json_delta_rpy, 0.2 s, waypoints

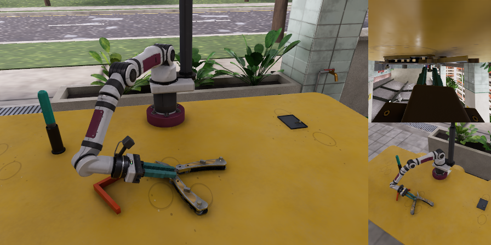R 431 -31 44, -11 93 -35, -99 -9 8, 13. Camera 1041 -95 548, -87 15 -48, 17 99 0

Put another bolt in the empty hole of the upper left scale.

{"arm": {"position": {"x": 0.0, "y": 0.0, "z": -4.0}, "rotation": {"roll": 0.0, "pitch": -0.1, "yaw": -0.1}, "grip": 0.00}}
